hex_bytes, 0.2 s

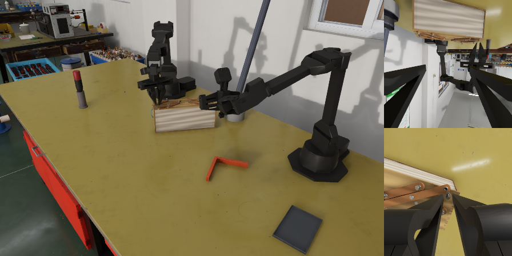R -149 513 1102, 1 100 -2, -84 0 -53, 13. L 66 426 955, -39 28 88, -91 -2 -41, 66. Camera 664, 0 50 86, 100 -1 0

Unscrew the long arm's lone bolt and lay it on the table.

7F98078157F67F8A72CCD800800800800800800000
